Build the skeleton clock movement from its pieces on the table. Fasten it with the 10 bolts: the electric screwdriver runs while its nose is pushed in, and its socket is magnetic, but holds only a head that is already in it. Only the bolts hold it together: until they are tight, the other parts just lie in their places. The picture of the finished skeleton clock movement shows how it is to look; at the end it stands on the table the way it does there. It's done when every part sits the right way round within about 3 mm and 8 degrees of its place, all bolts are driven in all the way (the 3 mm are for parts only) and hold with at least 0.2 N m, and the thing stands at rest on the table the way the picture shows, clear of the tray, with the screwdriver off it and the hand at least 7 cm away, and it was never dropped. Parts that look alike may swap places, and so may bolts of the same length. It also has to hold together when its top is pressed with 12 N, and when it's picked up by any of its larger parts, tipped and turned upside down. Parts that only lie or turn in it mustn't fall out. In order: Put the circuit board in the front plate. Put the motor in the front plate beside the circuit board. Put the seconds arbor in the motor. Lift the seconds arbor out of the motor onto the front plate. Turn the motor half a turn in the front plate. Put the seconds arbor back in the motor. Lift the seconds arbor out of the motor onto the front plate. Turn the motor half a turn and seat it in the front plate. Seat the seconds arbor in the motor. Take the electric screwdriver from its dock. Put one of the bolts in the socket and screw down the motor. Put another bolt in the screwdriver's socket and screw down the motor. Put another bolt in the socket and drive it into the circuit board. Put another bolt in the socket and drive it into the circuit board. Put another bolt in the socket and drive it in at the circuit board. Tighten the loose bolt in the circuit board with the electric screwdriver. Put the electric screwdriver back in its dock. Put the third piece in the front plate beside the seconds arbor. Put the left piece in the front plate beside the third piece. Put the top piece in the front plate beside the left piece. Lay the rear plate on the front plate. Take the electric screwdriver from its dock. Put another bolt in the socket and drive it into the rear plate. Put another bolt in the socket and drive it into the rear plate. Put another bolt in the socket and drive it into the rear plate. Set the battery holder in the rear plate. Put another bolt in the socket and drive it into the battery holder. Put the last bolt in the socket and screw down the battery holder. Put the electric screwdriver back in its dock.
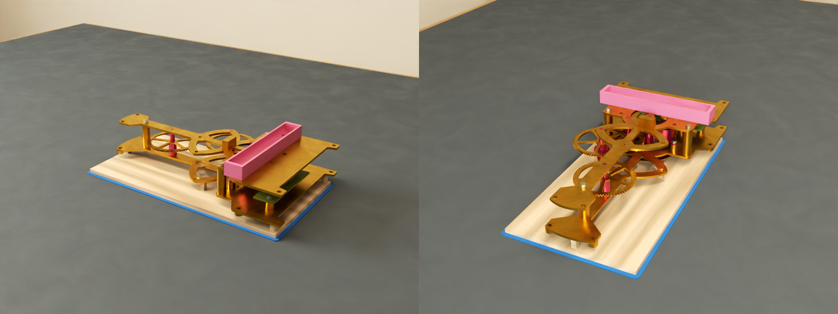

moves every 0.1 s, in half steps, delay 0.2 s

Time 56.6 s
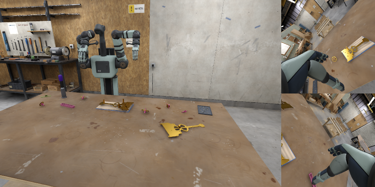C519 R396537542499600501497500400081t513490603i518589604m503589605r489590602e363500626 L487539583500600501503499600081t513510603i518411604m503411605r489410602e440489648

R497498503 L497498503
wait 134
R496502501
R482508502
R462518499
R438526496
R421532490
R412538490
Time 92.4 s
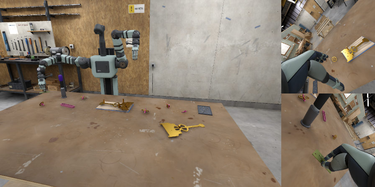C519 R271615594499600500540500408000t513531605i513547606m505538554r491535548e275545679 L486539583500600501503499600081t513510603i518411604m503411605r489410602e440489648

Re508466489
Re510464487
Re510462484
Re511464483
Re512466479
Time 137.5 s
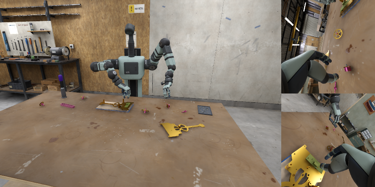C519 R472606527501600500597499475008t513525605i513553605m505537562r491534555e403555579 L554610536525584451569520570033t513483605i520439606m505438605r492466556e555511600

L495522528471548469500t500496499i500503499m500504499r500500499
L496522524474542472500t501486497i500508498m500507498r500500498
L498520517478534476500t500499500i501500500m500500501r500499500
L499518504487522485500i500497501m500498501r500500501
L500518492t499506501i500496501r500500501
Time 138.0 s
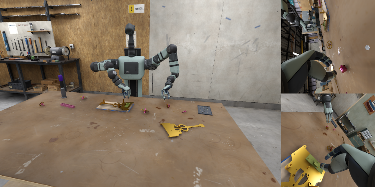C519 R472606527501600500597499475008t513525605i513553605m505537562r491534555e403555579 L553616541520564426592513536021t513476604i520443605m505443605r492466555e570523599

L500512489
hold
hold
hold
hold
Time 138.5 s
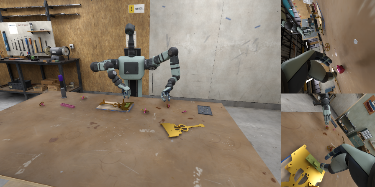C519 R472606527501600500597499475008t513525605i513553605m505537562r491534555e403555579 L553618539519564425593512534027t512481604i520441605m505441605r492466556e571527597

hold
hold
L499498501
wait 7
L499500501499502499500
L500512494
L501524487497500500500
L502524483
L504518484
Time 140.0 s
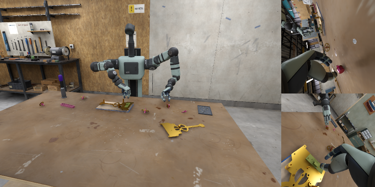C519 R472606527501600500597499475008t513525605i513553605m505537562r491534555e403555579 L553620538519563424594512533027t512481604i520441605m505441605r492466556e572530596

L500508492
L499500499
hold
hold
hold
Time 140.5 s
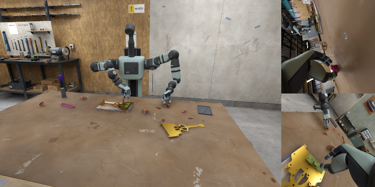C519 R472606527501600500597499475008t513525605i513553605m505537562r491534555e403555579 L554623535519562424593512533027t512481604i520441605m505441605r492466556e572533594

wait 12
L497500500
L498506493
L501510487499498501500
L503510486
L501506490
L500502497
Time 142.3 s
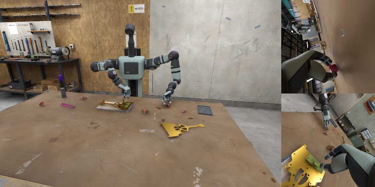C519 R472606527501600500597499475008t513525605i513553605m505537562r491534555e403555579 L554625533519562424593513534027t512481604i520441605m505441605r492466556e572535593

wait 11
Lt500497500i500503500m500503500
Lt500495500i500505500m500505500
Li500505500m500505500
Lt500496500i500505500m500505500
Lt500497500i500505500m500505500
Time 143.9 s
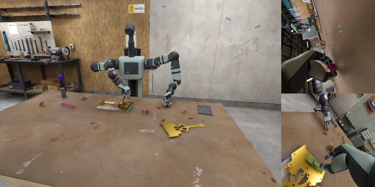C519 R472606527501600500597499475008t513525605i513553605m505537562r491534555e403555579 L555626532519562424593513534021t513477604i520444605m505444605r492466556e572536593

Lt500497500i500506500m500505500
Lt500497501i500506500m500506500
Lt500498499i500502499m500502499
Lt501490497i499504498m500504497r500500498
Lt502482493i498507496m499507495
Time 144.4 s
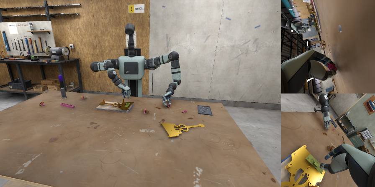C519 R472606527501600500597499475008t513525605i513553605m505537562r491534555e403555579 L554625532519562424593513534013t512475605i520450606m505450606r492466556e572536593

Lt502481493i498509497m499509496r500500497
Lt502481493
Li499510497r500500498
Lm500509496r500500498
Lr500500498
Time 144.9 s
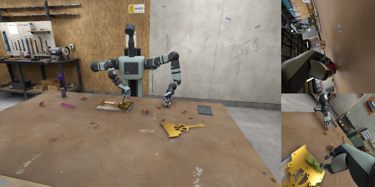C519 R472606527501600500597499475008t513525605i513553605m505537562r491534555e403555579 L555626532519562424593513534010t513473604i520450606m505450605r492466552e572536593

L499496501i498510496r500500498
L499490501r500500498
L497484503r500499498
L497476503r500499498
L499468501
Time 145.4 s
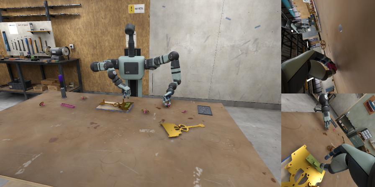C519 R472606527501600500597499475008t513525605i513553605m505537562r491534555e403555579 L555624532519562424593513534010t513473604i520451605m506450605r492466549e572534593

L500464500r500499499
L500464500
L499466501r500499499
L496474501
L497484503
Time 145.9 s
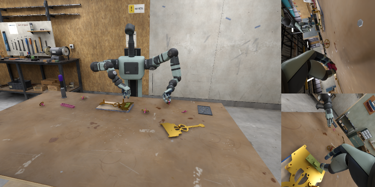C519 R472606527501600500597499475008t513525605i513553605m505537562r491534555e403555579 L555616532519562424593513534010t513473604i520451605m506450605r492464547e570527596

hold
L499498501
hold
hold
hold
hold
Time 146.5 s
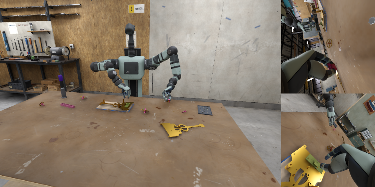C519 R472606527501600500597499475008t513525605i513553605m505537562r491534555e403555579 L555614532519562424593513534010t513473604i520451605m506450605r492464547e569525597

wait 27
Rt500497501i500505502m500500504
Rt500486501i499517502m499503518
Rt500474500i504527500m498522536
Rt500470498i504527498m499541537
Rt500477497i505519497m501548522
Ri505509498m502530506
Rm501516500
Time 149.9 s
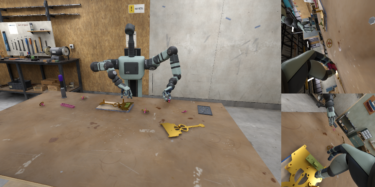C519 R472606527501600500597499475079t512492604i517587605m504580606r491534555e403555579 L555614532519562424593513534010t513473604i520451605m506450605r492464547e569525597

hold
hold
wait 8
R500498503499502499500t500507502i500498501m500498500 L497498503501500501500
R506496503497504497500t500510501i500494501m500494500 L494494500506498511500
R511492505496508496500t500513501i500491501m500491500 L490490496513494524500
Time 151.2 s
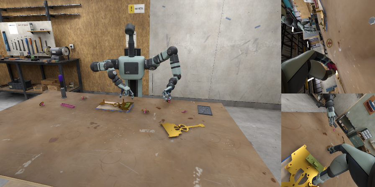C519 R472606527501600499597499475081t512490603i520589605m505589605r491534555e403556579 L555614532519562424593513534010t513473604i520451605m506450605r492464547e569525597

R519488507493512493500t500511500i500490500m500490500 L487488493523492536500
R526484508490514490500t500510500i500490500m500490500 L486488492529490548500
R528484505490516490500t500510500i500490500m500489500 L486490492532490553500
R530484504491516489500t500506500i500490500m500489500 L486490492534490554500
R528484502490516487500t500505500i500491500m500489500e497520500 L487488490535488553500
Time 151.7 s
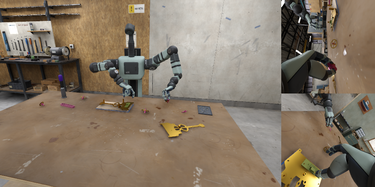C519 R479603527507599492593491464052t513509605i520572606m505574605r491534555e400558580 L551612530498581441581536546010t513473604i520451605m506450605r492464547e571525599

R527482504488516489500t500504500i500496500m500495500 L483486489535486553500
R526484505488518489500i500497500m500496500 L480490489535484553500
R524486507490518490500t500500499i500498500 L483494492538482553500m499508497
R527482507490516490500t500505499i500496499m500496499r500500499 L483492492538482553500
R528480508488516489500t500501500i500499500m501500500r500499500 L481492490536482552500
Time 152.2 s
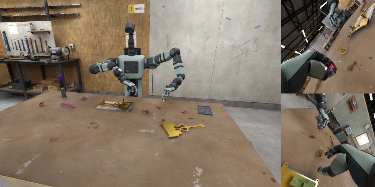C519 R486599527514597482586479453037t513514605i520564606m505564605r491534555e399562580 L546611528465587465555549568010t513473604i520451605m506450605r492464547e578531599

R528482508488516489500m500501500r500500501 L481492490536482552500
R528482508490518490500r500500501 L480494492536480552500
R528484508490518490500 L480492492536480549500
R530484506488516489500 L480490492538480550500
R527484507490516490500e523514494 L481492493538478550500m500509496
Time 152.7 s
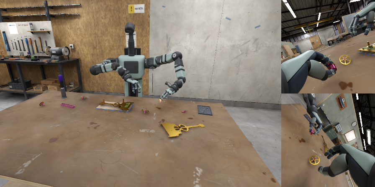C519 R495594528519593468573465442035t513515604i520563606m505563605r491534556e402563579 L540609525427567486515536592010t513473604i520451605m505450605r492464547e582539600

R528484508490516490500 L481494493538476550500
R528482508488516489500 L479494493536478549500
R528482508488518489500 L476494493536478549500
R527484507490518490500 L474498495536476549500
R528486505490516490500 L474496495536474549500
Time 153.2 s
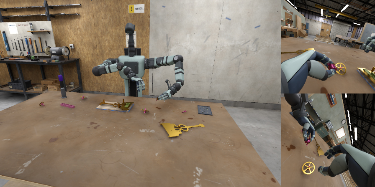C519 R503590529522587456560452435035t513515604i520563606m505563605r491534556e408565578 L534606523406532487486500599010t513473604i520451605m506450605r492464547e585545601

R528484505488516489500 L474496495536474549500
R527484507488518489500 L474494495536474549500
R526484505490518490500 L473494496535472550500
R526488502490514490500 L472494495534470549500t503481493
R521502493493510493500 L470494494532470547500
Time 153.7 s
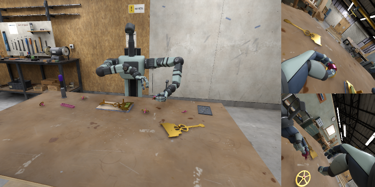C519 R511586529522580445544441432035t513515604i520563606m505563605r491534556e418566576 L527604520405495468473457586010t513473604i520451605m506450605r492464547e586549601

R514512488496506496500 L470492494529472545500
R507516487 L474492495525476538500
R504514493 L480492498520482531500
R503510494 L484494502515488522500
R501506496 L487496502509492514500
